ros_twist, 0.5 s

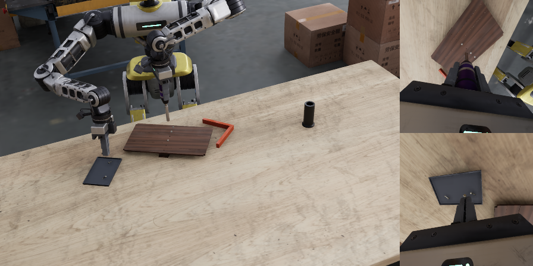R 515 -202 60, 20 -5 -98, -96 19 -21, 2. L 408 27 209, 0 1 -100, -97 -26 0, 33. Base. Camera 1942 86 1139, -81 3 -59, 9 99 -7

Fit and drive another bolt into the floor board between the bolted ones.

right_twist: {linear: {x: -0.102, y: 0.135, z: 0.009}, angular: {x: -0.77, y: -0.96, z: 1.41}}
right_gripper: {position: 0.000}
left_twist: {linear: {x: 0.000, y: 0.000, z: 0.000}, angular: {x: 0.00, y: 0.00, z: 0.00}}
left_gripper: {position: 0.015}
cmd_vel: {linear: {x: 0.000, y: 0.000}, angular: {z: 0.000}}
